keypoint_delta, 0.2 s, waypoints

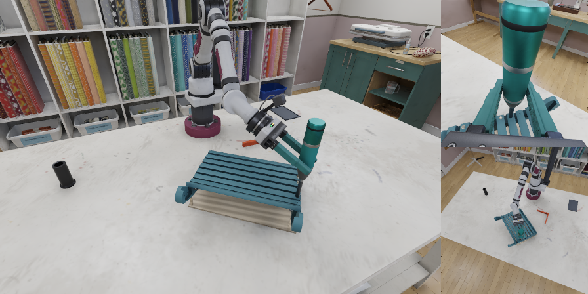R 214 356 451, 74 46 -49, -56 1 -83, 38. Camera 564, 0 56 83, 100 0 0

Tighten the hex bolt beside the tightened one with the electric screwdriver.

R499502500479502470522501532
